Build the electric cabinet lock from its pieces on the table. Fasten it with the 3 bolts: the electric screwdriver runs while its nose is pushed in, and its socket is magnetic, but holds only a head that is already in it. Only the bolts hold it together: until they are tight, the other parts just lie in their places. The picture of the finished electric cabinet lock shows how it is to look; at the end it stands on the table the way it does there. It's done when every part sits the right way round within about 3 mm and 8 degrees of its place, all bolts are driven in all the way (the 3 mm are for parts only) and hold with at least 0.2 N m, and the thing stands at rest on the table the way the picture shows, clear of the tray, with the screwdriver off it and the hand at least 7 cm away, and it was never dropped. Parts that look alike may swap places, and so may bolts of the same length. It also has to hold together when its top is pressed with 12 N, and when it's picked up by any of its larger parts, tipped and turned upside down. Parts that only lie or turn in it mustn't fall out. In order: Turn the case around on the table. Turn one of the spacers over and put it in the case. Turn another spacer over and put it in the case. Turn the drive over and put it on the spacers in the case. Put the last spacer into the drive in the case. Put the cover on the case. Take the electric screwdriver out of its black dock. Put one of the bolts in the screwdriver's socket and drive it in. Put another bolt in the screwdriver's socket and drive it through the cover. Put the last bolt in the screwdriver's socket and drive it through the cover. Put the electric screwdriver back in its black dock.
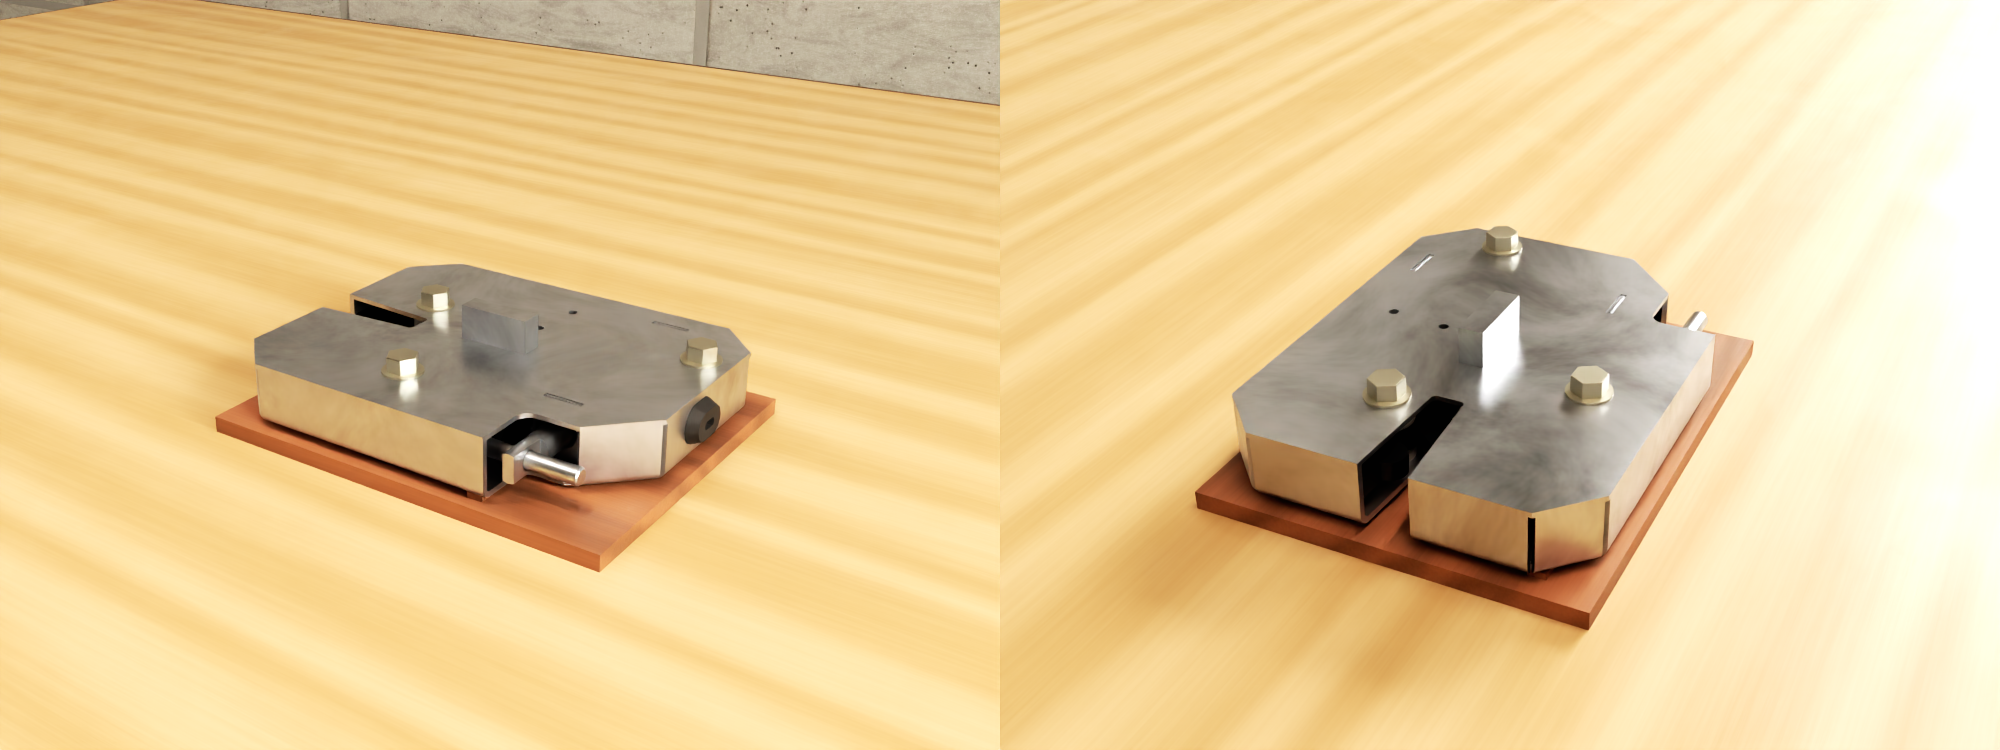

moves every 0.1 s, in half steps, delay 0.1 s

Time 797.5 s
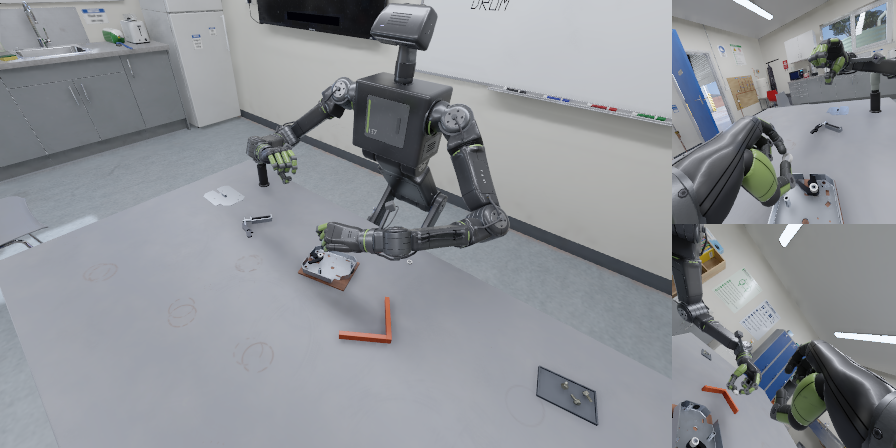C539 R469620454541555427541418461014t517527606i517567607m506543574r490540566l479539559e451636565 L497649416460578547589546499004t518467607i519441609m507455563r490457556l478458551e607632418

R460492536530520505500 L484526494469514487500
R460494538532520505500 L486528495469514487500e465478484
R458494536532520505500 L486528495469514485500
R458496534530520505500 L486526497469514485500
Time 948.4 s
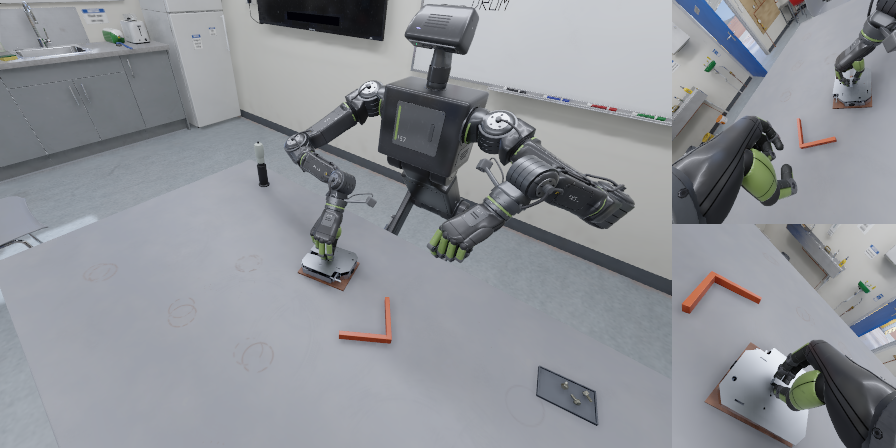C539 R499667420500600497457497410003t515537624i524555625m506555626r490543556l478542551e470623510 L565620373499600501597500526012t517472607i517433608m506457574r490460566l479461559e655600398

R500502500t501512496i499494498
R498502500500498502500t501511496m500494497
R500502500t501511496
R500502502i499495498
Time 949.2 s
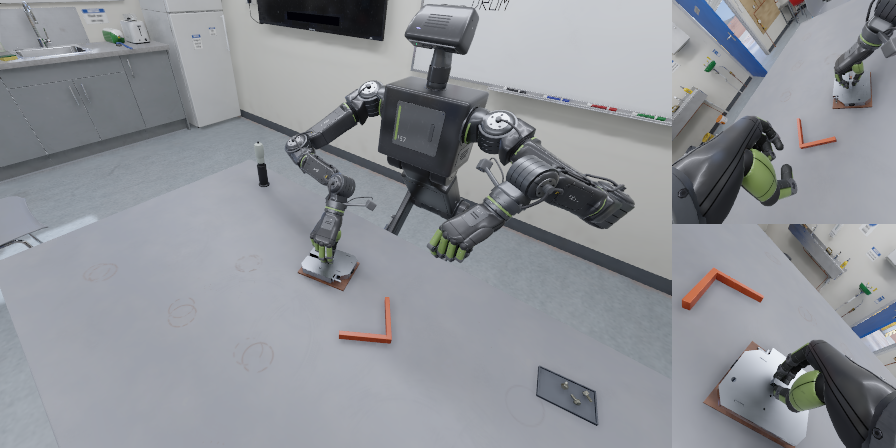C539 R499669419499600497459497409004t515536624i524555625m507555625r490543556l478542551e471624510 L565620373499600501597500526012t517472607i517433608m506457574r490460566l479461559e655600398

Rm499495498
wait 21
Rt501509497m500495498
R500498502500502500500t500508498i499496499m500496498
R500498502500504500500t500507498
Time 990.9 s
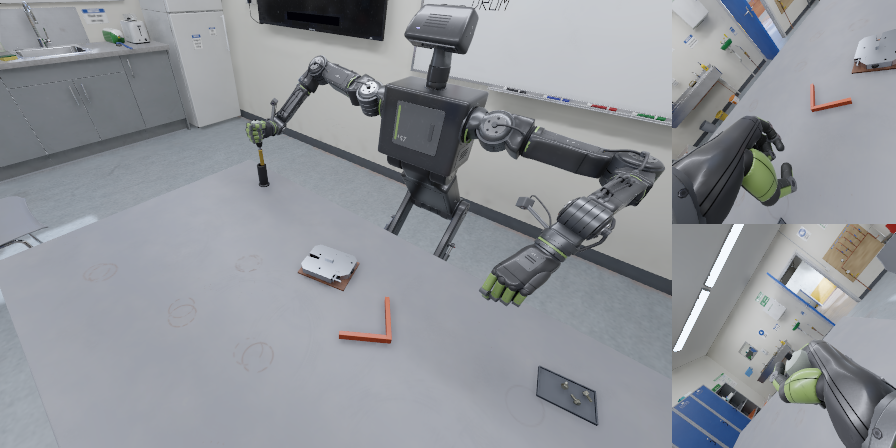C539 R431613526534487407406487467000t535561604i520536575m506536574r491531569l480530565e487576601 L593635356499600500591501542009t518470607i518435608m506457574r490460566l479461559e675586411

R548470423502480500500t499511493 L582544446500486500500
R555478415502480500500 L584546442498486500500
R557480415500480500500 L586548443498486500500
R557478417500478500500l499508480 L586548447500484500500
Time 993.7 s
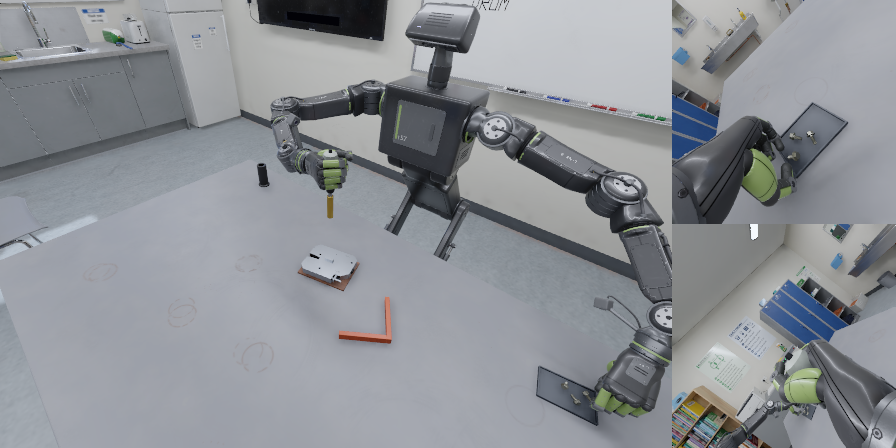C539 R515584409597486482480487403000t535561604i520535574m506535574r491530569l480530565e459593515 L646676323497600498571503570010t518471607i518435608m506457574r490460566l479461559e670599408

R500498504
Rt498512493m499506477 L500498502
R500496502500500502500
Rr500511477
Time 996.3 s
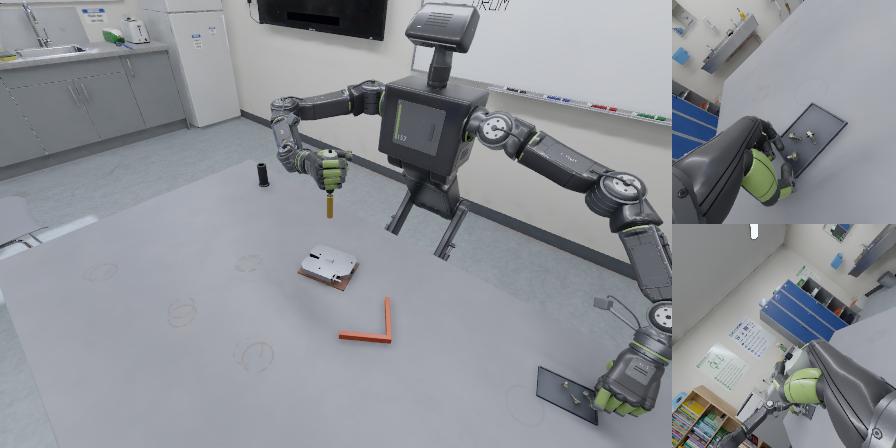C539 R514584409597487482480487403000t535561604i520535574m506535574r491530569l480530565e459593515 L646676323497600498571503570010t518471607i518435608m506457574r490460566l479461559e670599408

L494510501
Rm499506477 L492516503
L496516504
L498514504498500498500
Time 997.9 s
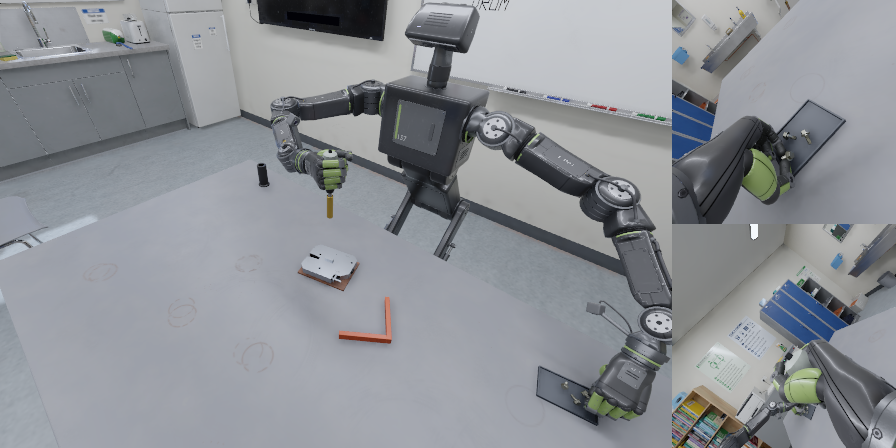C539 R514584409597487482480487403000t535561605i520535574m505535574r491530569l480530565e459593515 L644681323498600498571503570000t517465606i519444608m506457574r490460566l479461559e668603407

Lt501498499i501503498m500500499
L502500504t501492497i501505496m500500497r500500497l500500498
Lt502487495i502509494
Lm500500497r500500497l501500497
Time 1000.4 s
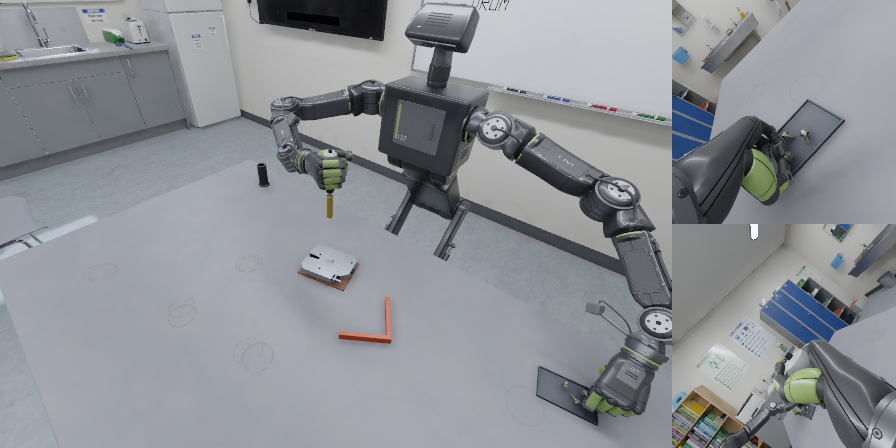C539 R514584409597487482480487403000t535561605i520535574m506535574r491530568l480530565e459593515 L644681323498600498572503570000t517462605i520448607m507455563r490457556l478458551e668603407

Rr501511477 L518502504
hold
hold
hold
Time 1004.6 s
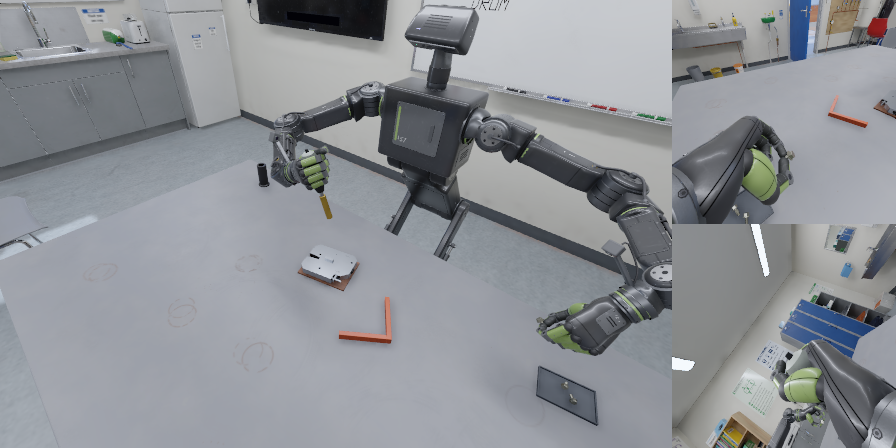C539 R502582414589457485475480405000t535563603i520535574m505534573r491530568l480529564e461608519 L609643345463583542573499568000t517462605i519448608m507455563r490457556l478458551e673600411

L417496560518502516500
Rt498511494 L418496558520500516500
L416498554520500518500
L414500553518502518500i503511491
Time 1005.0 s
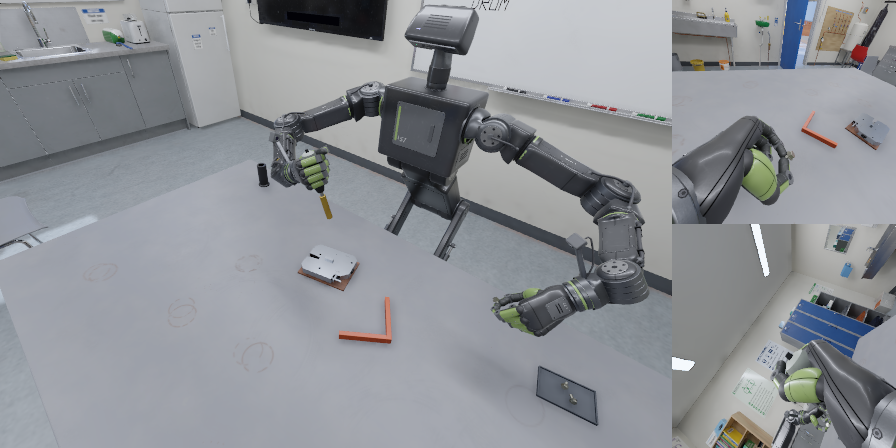C539 R502582414589457485475480405000t535563603i520535574m505534573r491530568l480529564e461608519 L590642358453570553574498567000t517462605i519448608m507455563r490457556l478458551e671606411

L412502557518502516500
L411500559518500516500
Rl499510481 L414496557518500516500e470540499
L416498558518500516500
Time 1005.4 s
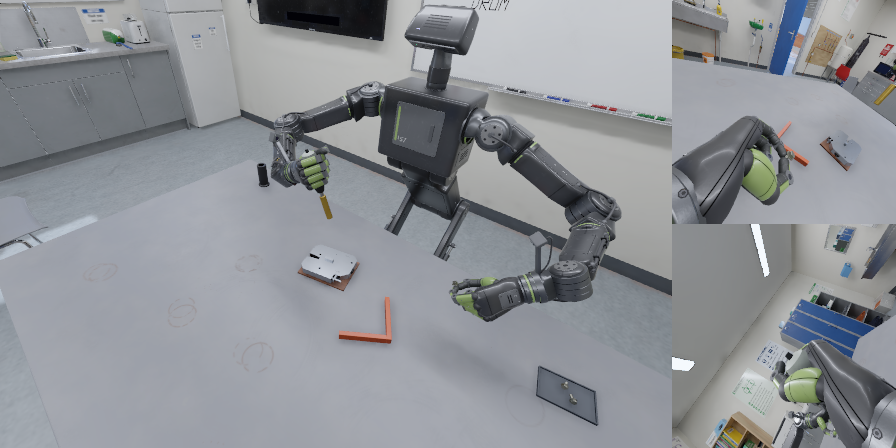C539 R502582414589457485475481405000t535563604i520535574m505534573r491530568l480529564e461608519 L570642370446555563575498566000t517462605i519448607m507455563r490457556l478458551e666616411

L414500557520500516500
L414500557520500516500
Rl499509482 L413500559518500516500
L415500560518500516500e449548505
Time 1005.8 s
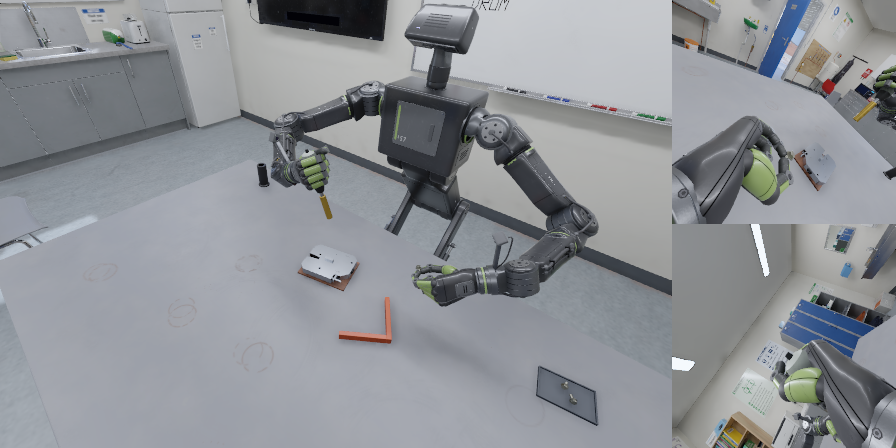C539 R502582414589457485475481405000t535563604i520535574m505534573r491530568l480529564e461608519 L550642382441538571576497565000t517462605i519448607m507455563r490457556l478458551e657626411

L415502560518500516500
Rt498512492r501512479 L416500558518500518500
Rl498509482 L418500556518502516500
L416502556518502516500
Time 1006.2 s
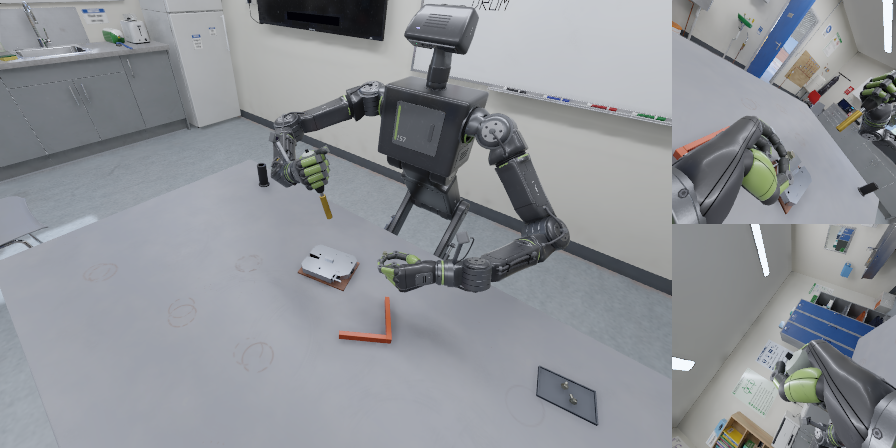C539 R502582414589457485475480405000t535563604i520535574m505534573r491530568l480529564e461608519 L531642394438520576577497564000t517462605i519448607m507455563r490457556l478458551e645637413

L412506557518500516500e425544524
L411508559518500516500
Rt497512492r500512479 L413506559518500516500
Rl499510482 L431498549517500512500
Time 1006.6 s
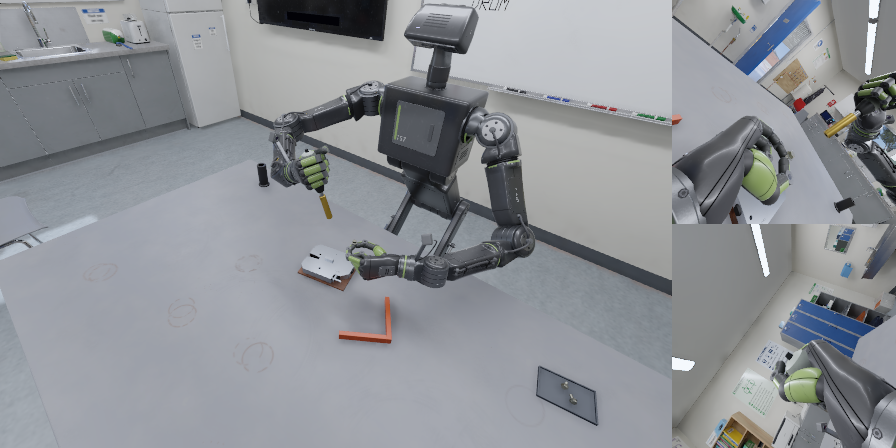C539 R502582414589457485475480405000t535563604i520535574m505534573r491530568l480529564e461607519 L512643406437501578578498563000t517462605i519448607m507455563r490457556l478458551e628648418

L456486534509500507500
L480484518504498504500t501492497
L493488507
hold
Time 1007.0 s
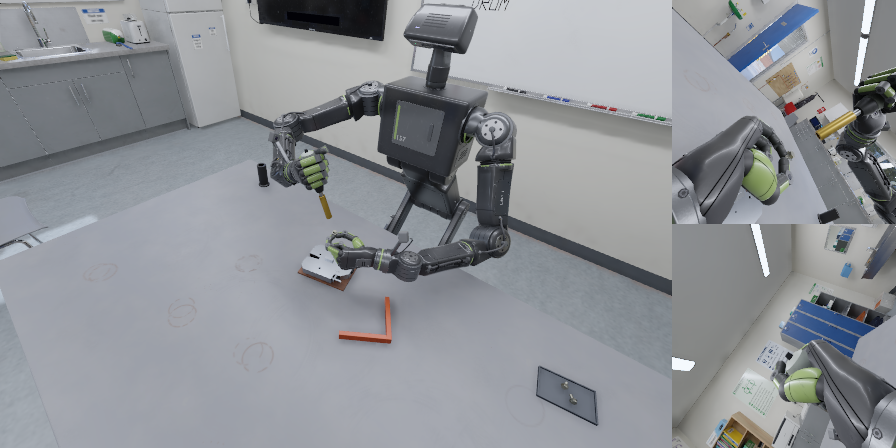C539 R501582414589456485475480405000t535563604i520535574m505534573r491530568l480529564e461607519 L500641414438490578578498562000t517462605i519448607m507455563r490457556l478458551e618652423

hold
hold
Rt498512492l498509483
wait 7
Rt499511492
Rl499510483
hold
Rt498511493 L502498502
hold
hold
hold
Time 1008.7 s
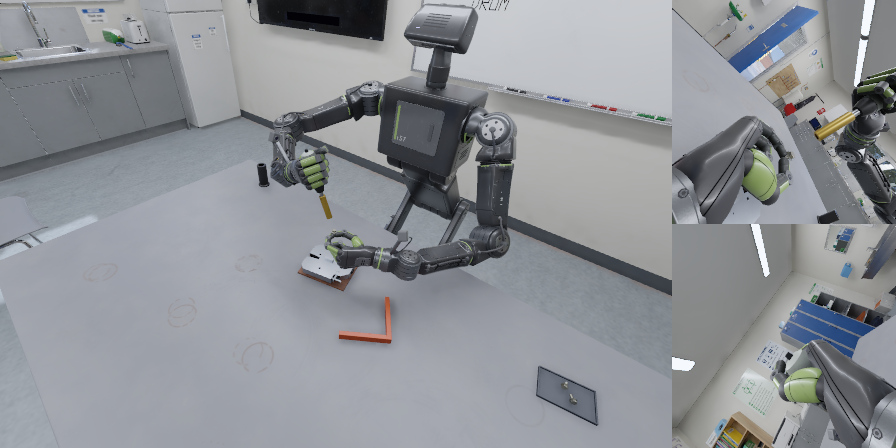C539 R502582414589457485475480405000t535563604i520535574m505534573r491530568l480530565e461607519 L500641414437490577578498563000t517462605i519449607m507455563r490457556l478458551e618652423

Rt498511494
hold
hold
Rl498509483
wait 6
Rt499511492
hold
hold
Rt498511493
hold
hold
R508502499502504504500
R519508494505508509500
R529514489507512515500
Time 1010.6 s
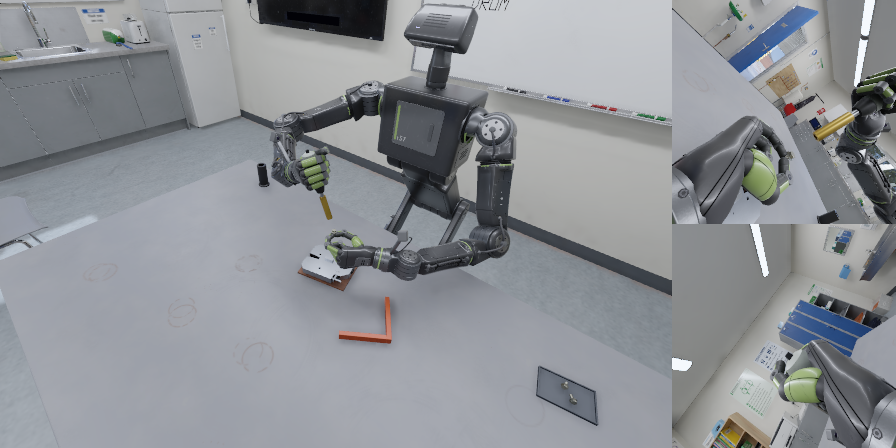C539 R502583414589458483473481406000t536563603i520535574m505534573r491530568l480529564e461608519 L500641414437490577578498563000t517462605i519449607m507455563r490457556l478458551e618652423

R540516486510518521500
R544518482512522523500
R542522482512522523500i500507478m500507477
R540522486510518521500
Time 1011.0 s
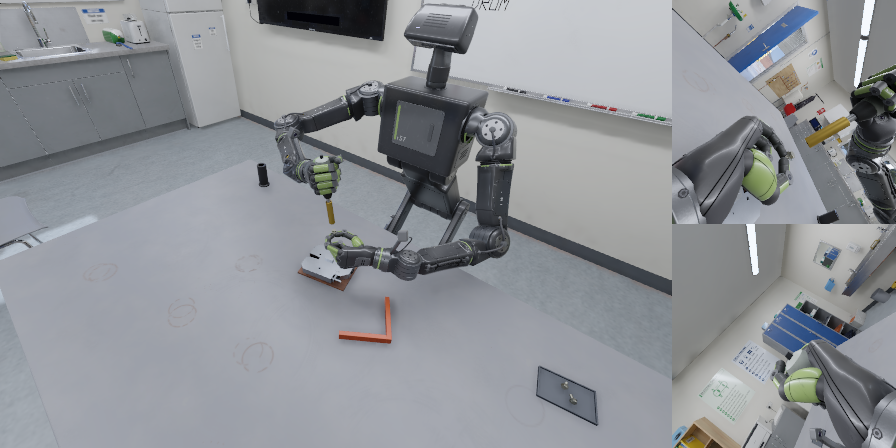C539 R511588409591473468463483409000t536563603i520535574m505534573r491530568l480529564e461609520 L500641414437490577578498563000t517462605i519449607m507455563r490457556l478458551e618652423

R533518489508516519500
R523516492507512515500
R512516497l499510482
R504510498502502502500
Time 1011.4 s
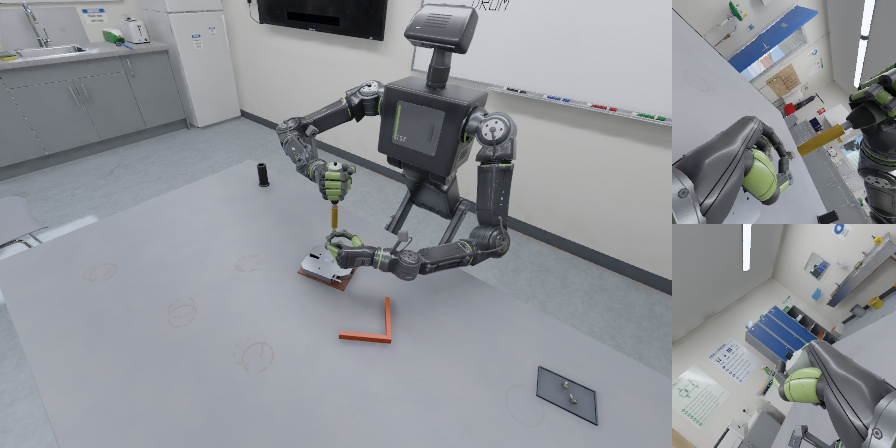C539 R516593407590486458456483412000t536563603i520535574m506534573r491530568l480529564e462613519 L500641414437490577578498563000t517462605i519449607m507455563r490457556l478458551e618652423

R502502500
R502498502
hold
hold
Rr500512480
hold
hold
Rl498509483
Rm499507477
hold
Li503512490
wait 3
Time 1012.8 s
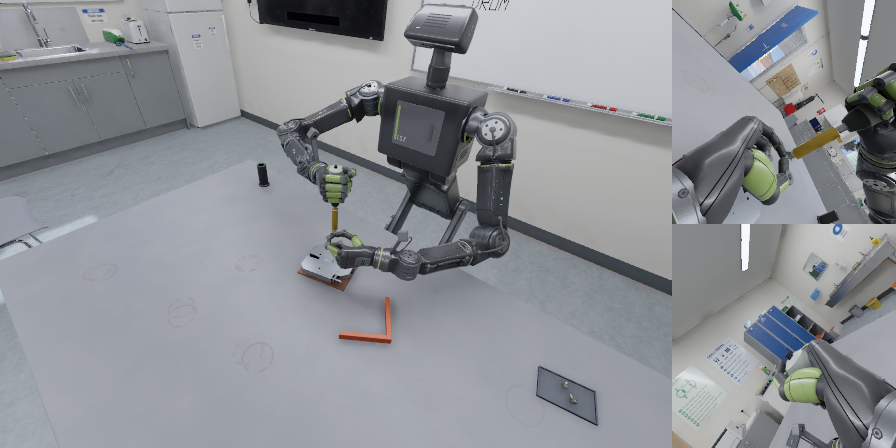C539 R516594406589486457456484412000t536563603i520535574m505534573r491530568l480529564e463614519 L500641414437490577578498563000t517462605i519449607m507455563r490457556l478458551e618652423

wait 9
Rl499510482
hold
hold
hold
R506498503500500504500
R512500503499500508500
R516500504497500510500
R516500506497500512500
R514502505499500510500l498509483
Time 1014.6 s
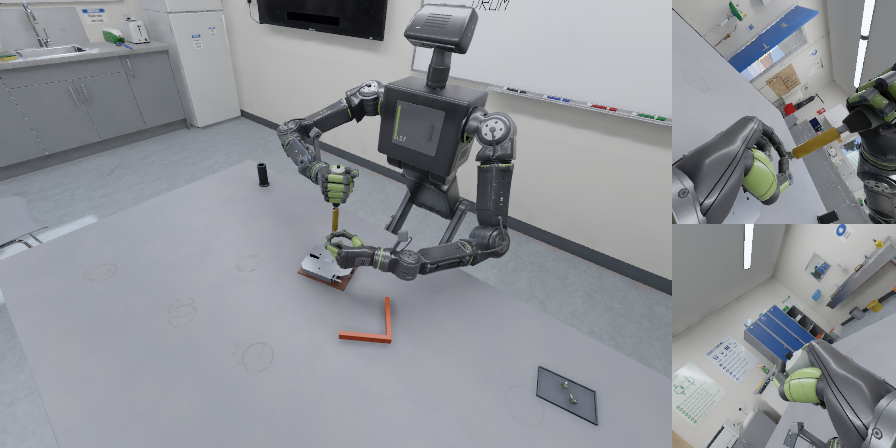C539 R518595407590489458456481412000t536563603i520535574m505534573r491530568l480529564e463614519 L500641414437490577578498563000t517462605i519449607m507455563r490457556l478458551e618652423

R506502505
R502504502
hold
R502500500
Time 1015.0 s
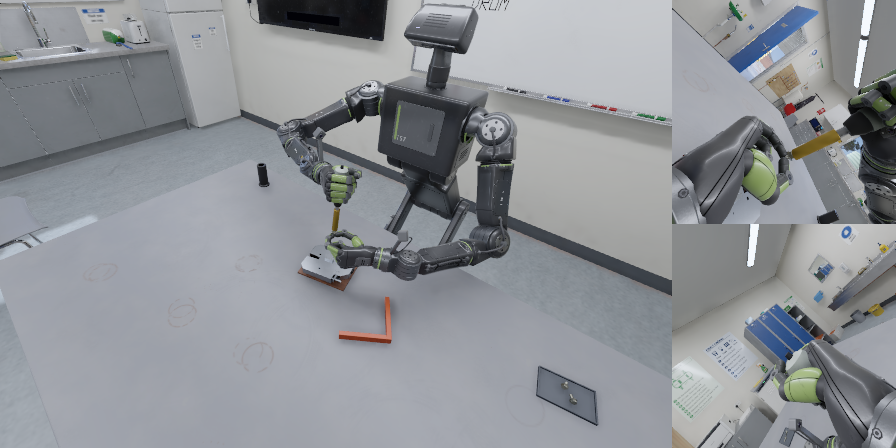C539 R519596407590492458457478412000t536563603i520535574m505534573r491530568l480529564e463614519 L500641414437490577578498563000t517462605i519449607m507455563r490457556l478458551e618652423

R502500500
hold
hold
Rl499510483
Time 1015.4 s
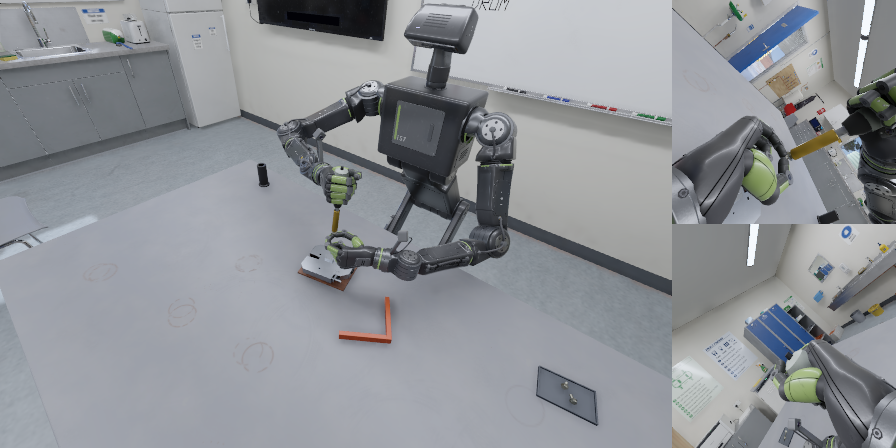C539 R520597407590492458457478412000t536563603i520535574m505534573r491530568l480529564e463614519 L500641414437490577578498563000t517462605i519449607m507455563r490457556l478458551e618652423

hold
hold
hold
hold
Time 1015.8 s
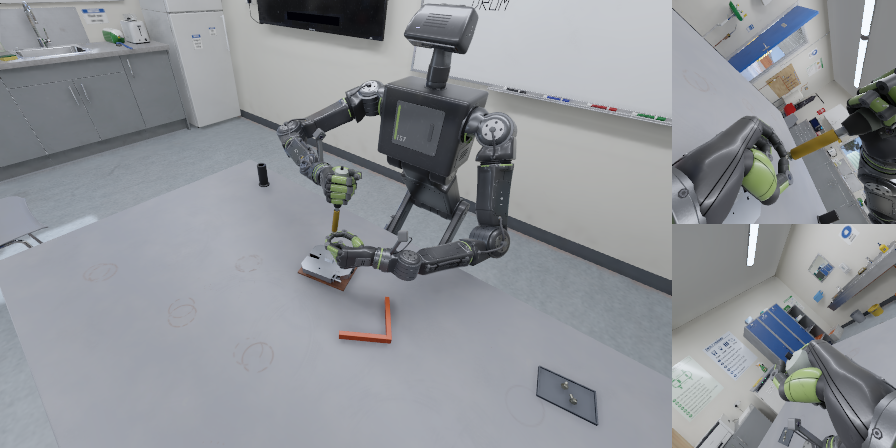C539 R520597407590492458457478412000t536563603i520535574m505534573r491530568l480530564e463614519 L500641414437490577578498563000t517462605i519449607m507455563r490457556l478458551e618652423

Rr501512480
Rm500507477
hold
Ri501507478
hold
Rl498509483
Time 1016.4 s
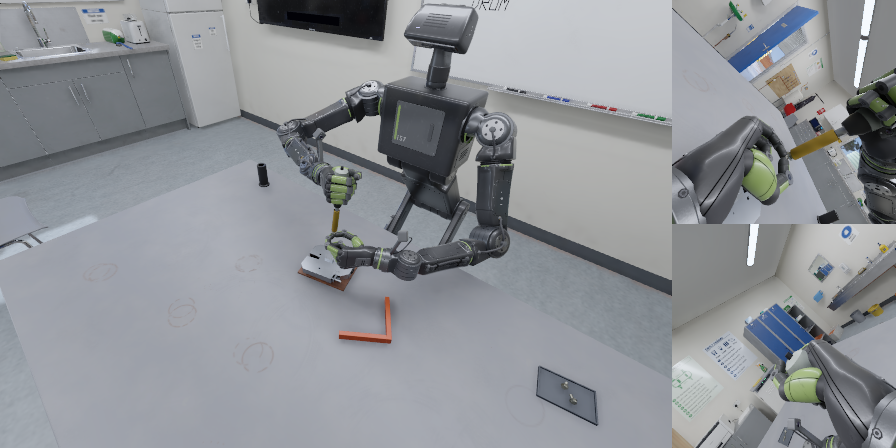C539 R520597407590493458457478412000t536563603i520535574m506534573r491530568l480530565e463614519 L500641414437490577578498563000t517462605i519449607m507455563r490457556l478458551e618652423

hold
Rr500512480
hold
Ri500507478
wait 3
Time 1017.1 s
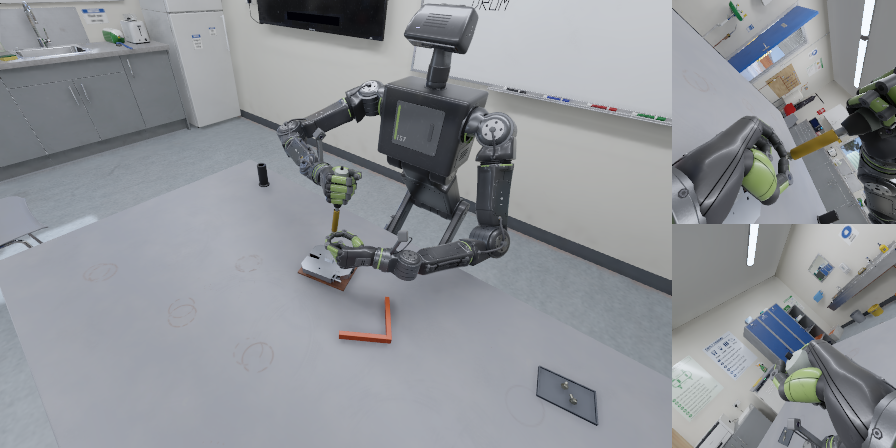C539 R520597407590493458457478412000t536563603i520535574m506534573r491530568l480529564e463614519 L500641414437490577578498563000t517462605i519449607m507455563r490457556l478458551e618652423

Lt502492497
hold
hold
Rm499507477
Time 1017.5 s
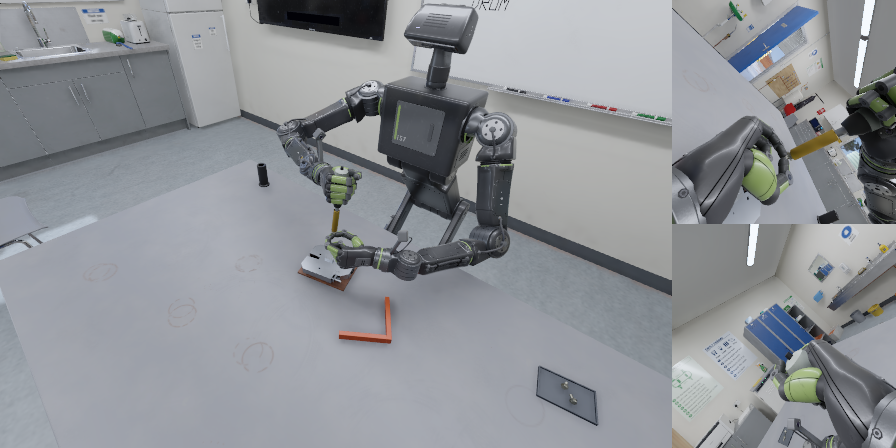C539 R520597407590493458457478412000t536563603i520535574m506534573r491530568l480529564e463614519 L500641414437490577578498563000t517463605i519449607m507455563r490457556l478458551e618652423

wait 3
R502496502
R502490502
R502488502l499510482 L502496502
R500492502
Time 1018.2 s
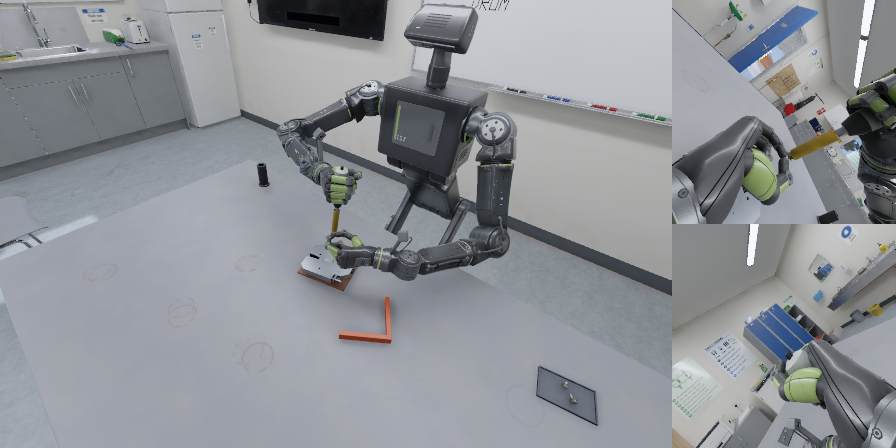C539 R520596407590493458457479412000t536563603i520535574m505534573r491530568l480529564e463614519 L500641414437490577578498563000t517463605i519449607m507455563r490457556l478458551e618652423

R500500502
R500502500
R502502500
hold
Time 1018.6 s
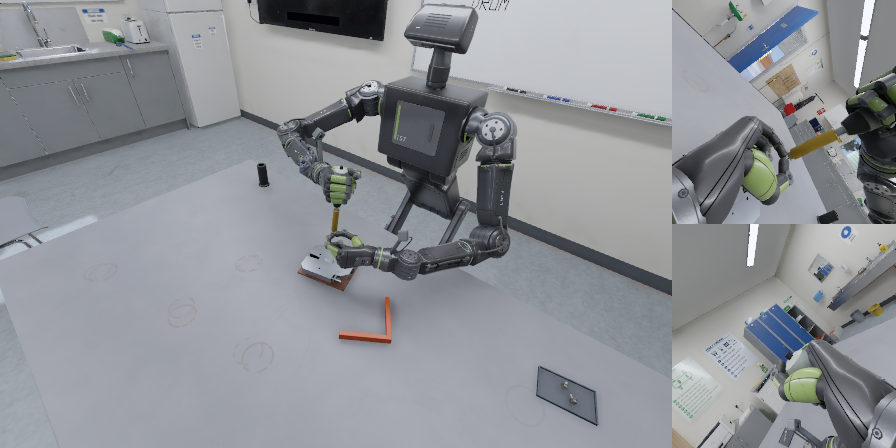C539 R519596407590492458457479412000t536563603i520535574m505534573r491530568l480529564e463614519 L500641414437490577578498563000t517463605i519449607m507455563r490457556l478458551e618652423

R502498502
hold
Rl498509483
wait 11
Rl499510483
hold
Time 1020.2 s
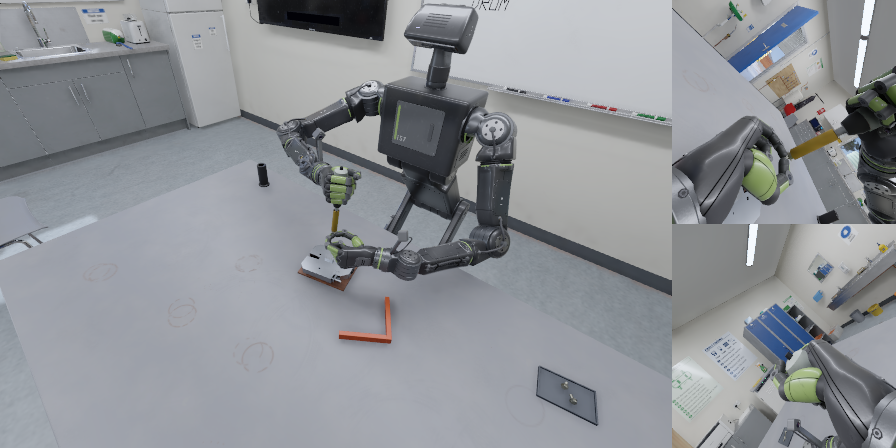C539 R519596407590492458457479412000t536563603i520535574m505534573r491530568l480530564e463614519 L500641414437490577578498563000t517463605i519449607m507455563r490457556l478458551e618652423

hold
hold
Li503511491
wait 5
Rl498509483
hold
hold
R500492502496500498500
R498490504494498495500
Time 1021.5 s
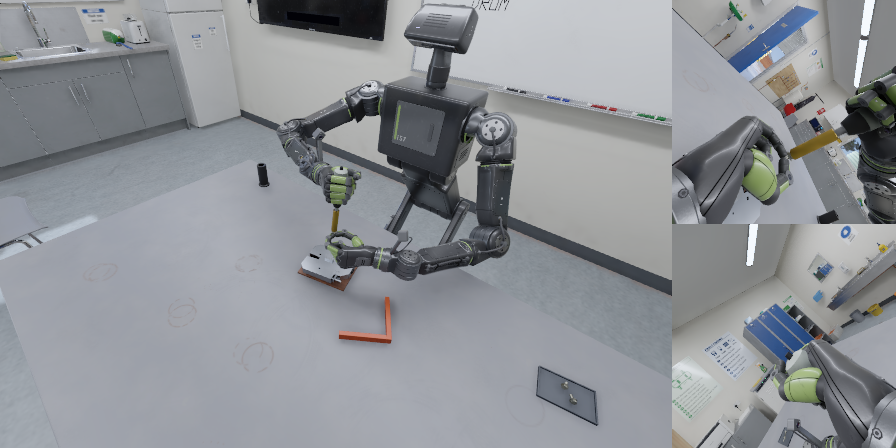C539 R519596407590492457457479412000t536563603i520535574m505534573r491530568l480529564e463614519 L500641414437490577578498563000t517463605i519449607m507455563r490457556l478458551e618652423

R495490508495498493500
R491492509495500493500
R489490511495500493500
R489490511495498493500
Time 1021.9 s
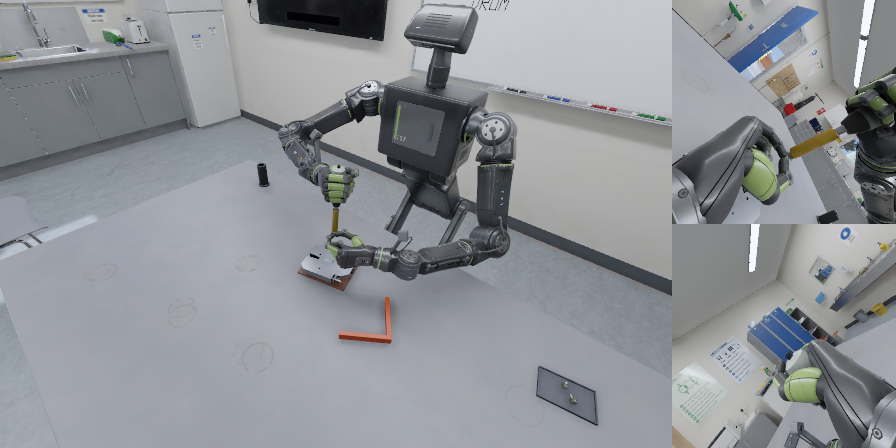C539 R518595408590486458456478413000t536563603i520535574m505534573r491530568l480529564e464617520 L500641414437490577578498563000t517463605i519449607m507455563r490457556l478458551e618652423

R489492511496500496500
R491496509496500496500r499512480
R495500506
R500502502
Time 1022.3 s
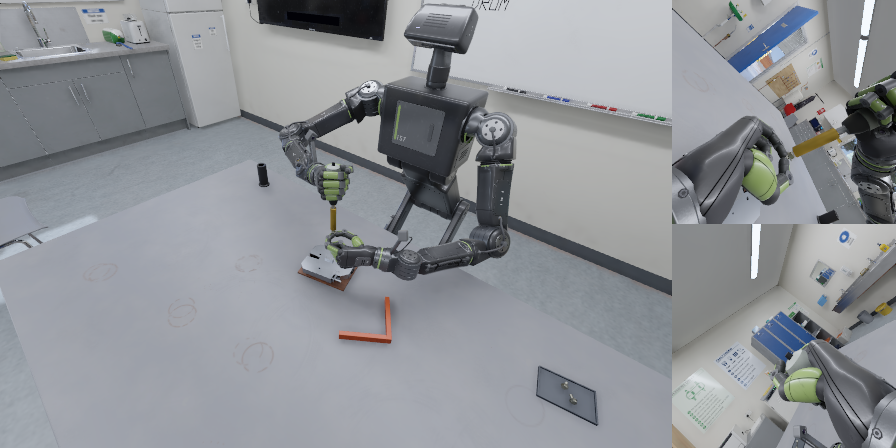C539 R515594410589481459455477414000t536563603i520535574m505534573r491530568l480529564e464618522 L500641414437490577578498563000t517463605i519449607m507455563r490457556l478458551e618652423

R504502502r500512480
R504502502
R504502502l499510483
hold
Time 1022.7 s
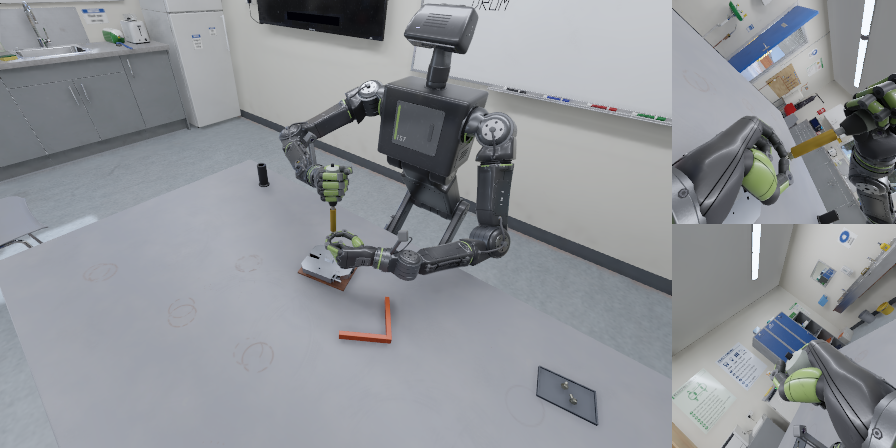C539 R515595410589480459455477414000t536563603i520535574m505534573r491530568l480529564e464619522 L500641414437490577578498563000t517463605i519449607m507455563r490457556l478458551e618652423

hold
hold
hold
hold
hold
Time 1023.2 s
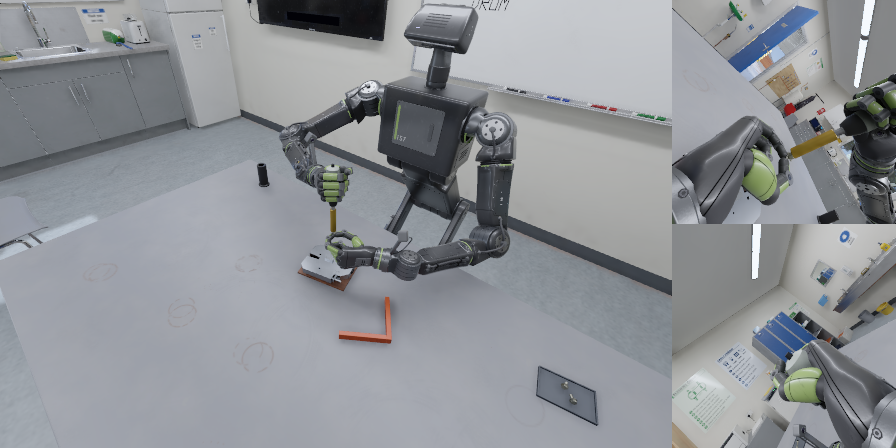C539 R515595410589481459456477413000t536563603i520535574m505534573r491530568l480530564e464619522 L500641414437490577578498563000t517463605i519449607m507455563r490457556l478458551e618652423

Rm500507477r501512480
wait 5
Rl498509483
hold
hold
Lt502491496
Rt497511494i501507478
hold
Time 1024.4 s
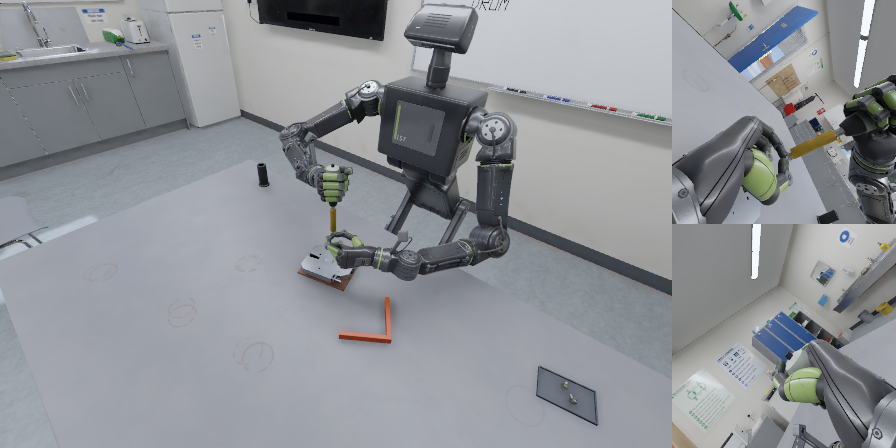C539 R515595410589481459455477413000t536563603i520535574m506534573r491530568l480529564e464619522 L500641414437490577578498563000t516463605i519449607m507455563r490457556l478458551e618652423

hold
Rt498511493
hold
Rr500512480 Lt503491496
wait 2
Rt498511492
Rl499510483
Ri500507478m499507477
R502494502
R502488504
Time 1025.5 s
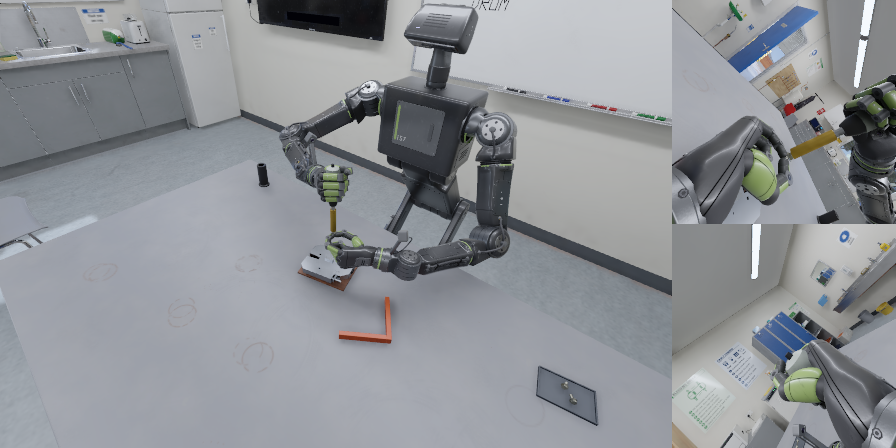C539 R515595410589481459455477413000t535563603i520535574m506534573r491530568l480530564e464619522 L500641414437490577578498563000t516463605i519449607m507455563r490457556l478458551e618652423

R504488504
R504490504
R504496504
R502500504t498510494
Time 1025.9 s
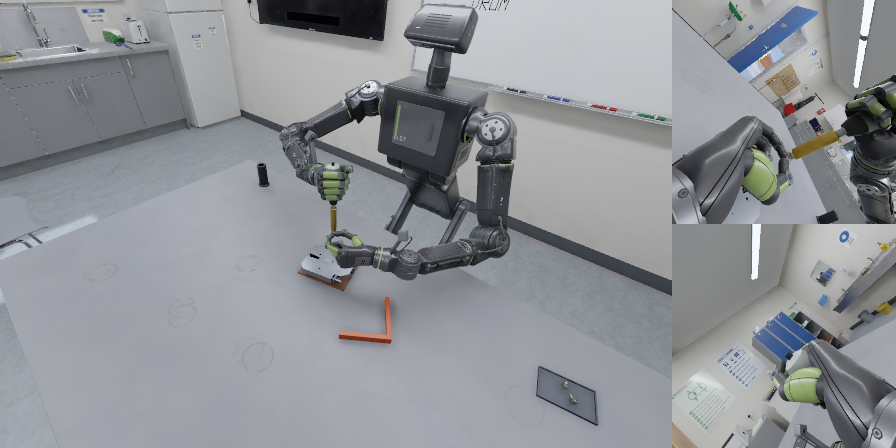C539 R515594410589480459455477413000t535564603i520535574m505534573r491530568l480530564e464619522 L500640414437490577578498563000t517463606i519449607m507455563r490457556l478458551e618652423

R502500502
R502500502l498509483
hold
hold
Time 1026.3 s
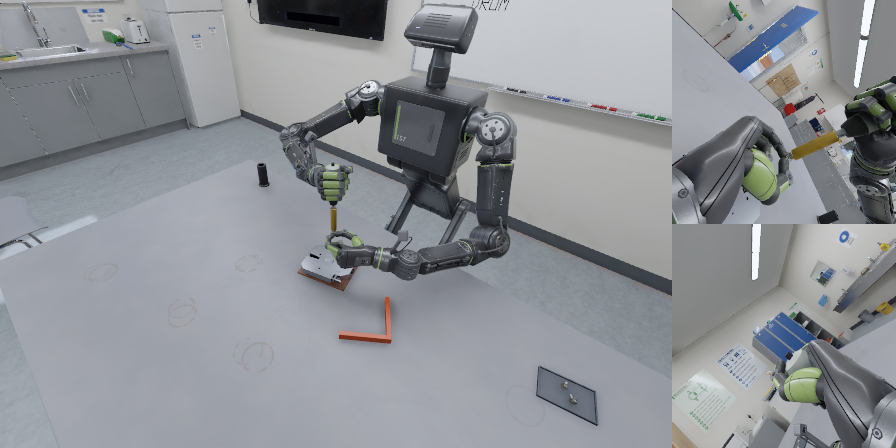C539 R515594410589480459455477414000t535563603i520535574m505534573r491530568l480529564e464619523 L500641414437490577578498563000t517463606i519449607m507455563r490457556l478458551e618652423

hold
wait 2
Li502511492
hold
hold
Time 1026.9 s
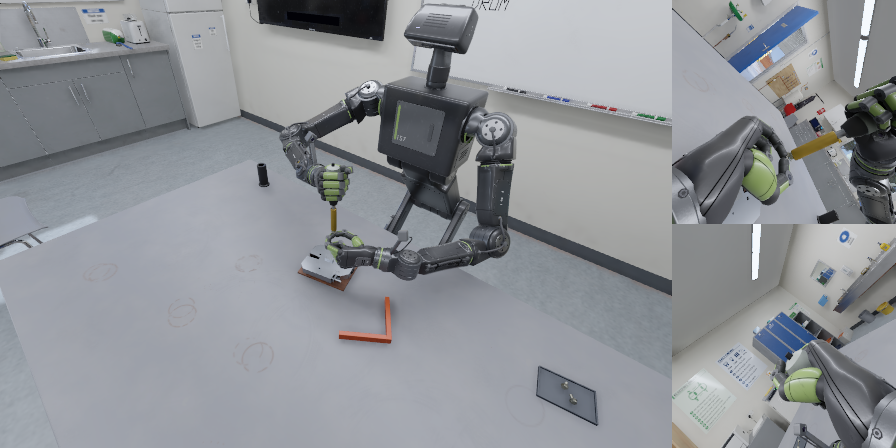C539 R515594410589480459455477414000t535563603i520535574m505534573r491530568l480529564e464619523 L500641414437490577578498563000t517463606i520449607m507455563r490457556l478458551e618652423

Rt499511494
Ri501507478
Rl499510483
hold
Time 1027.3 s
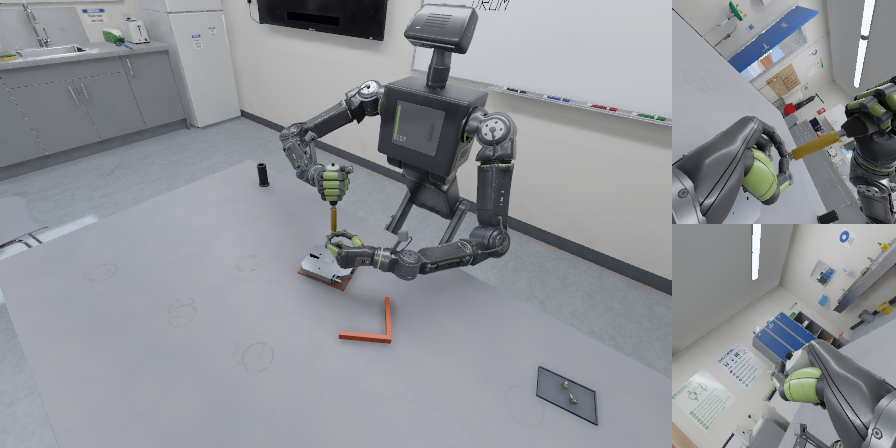C539 R515594410589480459455477414000t536563604i520535574m505534573r491530568l480529564e464619523 L500641414437490577578498563000t517463606i520449607m507455563r490457556l478458551e618652423

hold
Rt498511492
hold
hold
Rt498511493
hold
hold
hold
Ri500507478
hold
hold
Rl498509483
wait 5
R504494500
R504492500
R504494500
R502500500 Lt503490495
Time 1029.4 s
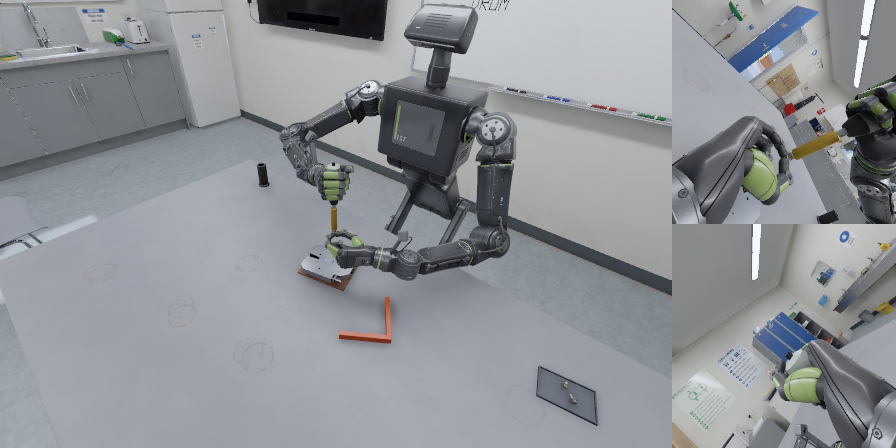C539 R515594410589480459455477414000t536563603i520535574m505534573r491530568l480529564e464619522 L500641414437490577578498563000t517463606i520449607m507455563r490457556l478458551e618652423

R502504500m500507478l499510483
hold
hold
hold
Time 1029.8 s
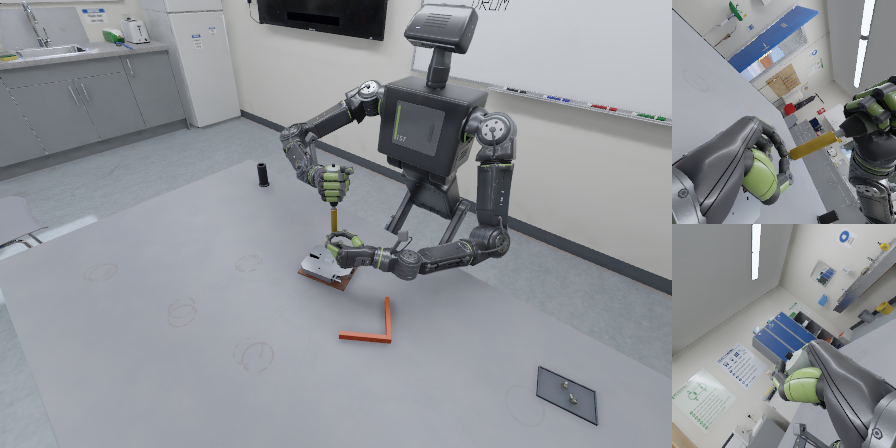C539 R515595410589480459455477414000t536563603i520535574m506534573r491530568l480529564e465620522 L500641414437490577578498563000t517463606i520449607m507455563r490457556l478458551e618652423

R502498502
Rt497511493
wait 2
Ri501507478
hold
Rl498509483
hold
Li501510492
Rt498511493
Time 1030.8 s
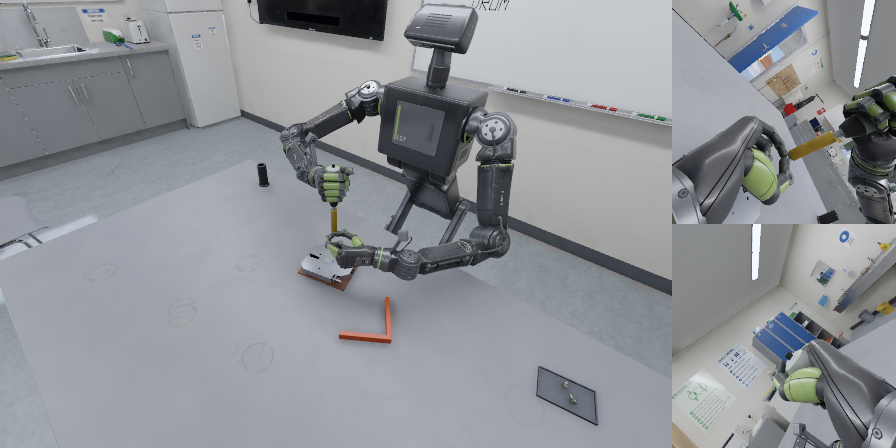C539 R515595410589480459455477414000t535563603i520535574m506534573r491530568l480529564e465620522 L500641414437490577578498563000t518463606i520449607m507455563r490457556l478458551e618652423

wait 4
Rl499510483
Li501510493
Rt499510493
hold
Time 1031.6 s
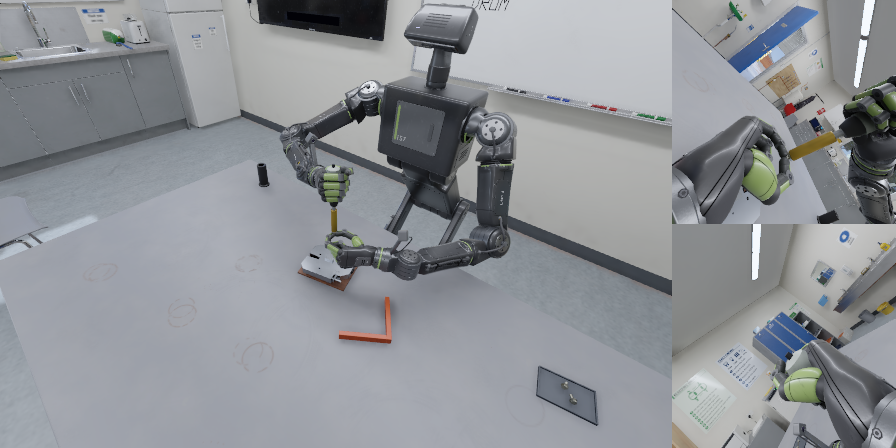C539 R515595410589480459455477414000t535563603i520535574m506534573r491530568l480529564e465620522 L500641414437490577578498563000t518463606i520449607m507455563r490457556l478458551e618652423

Rm499507477
hold
Rt498510494
hold
hold
hold
Rr501512480
Ri500507478l498509483
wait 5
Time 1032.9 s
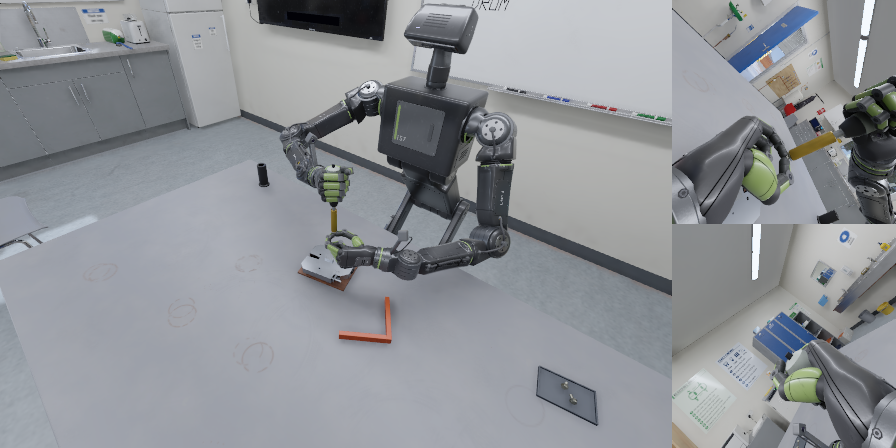C539 R515595410589480459455477414000t536563603i519535574m505534573r491530568l480529564e465620522 L500641414437490577578498563000t518463606i520449607m507455563r490457556l478458551e618652423

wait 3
Rl499510483
Rr500512480
hold
Rt497510494
L504498500t501494497i500506496
R504496502 L508498501500502498500t500499500i500501500
Ri501507478 L514500497t500502500i500498500
L520504486t500504500i500496500
